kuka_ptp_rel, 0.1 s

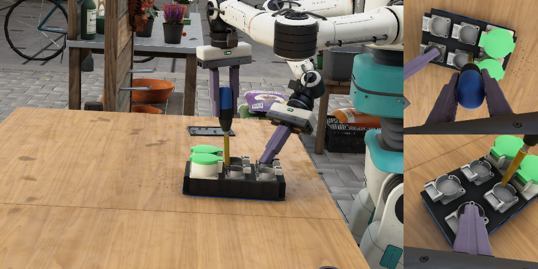R joints 82 6 -128 116 9 -54 -82, 349 118 827, 42 57 -71, 80 -60 0, 0. L joints 82 36 -80 96 90 -95 -3, 460 146 960, -8 -7 -99, 88 47 -10, 36. Torso joints 397. Base. Camera 337 1789 1363, 10 -96 -27, -99 -12 6

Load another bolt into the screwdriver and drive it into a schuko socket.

L: GRIP(26.3)
